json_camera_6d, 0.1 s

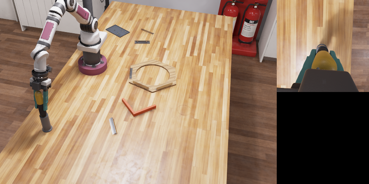R -433 66 1355, -11 90 43, -95 -22 21, 31. Camera 1107, 2 -75 -66
{"arm": {"position": [-0.433, 0.066, 1.355], "rotation": [-0.287, 0.383, -0.878, -0.951, -0.222, 0.215], "gripper": 0.031}}

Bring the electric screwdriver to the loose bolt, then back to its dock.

{"arm": {"position": [-0.433, 0.050, 1.341], "rotation": [-0.286, 0.383, -0.878, -0.951, -0.224, 0.212], "gripper": 0.000}}
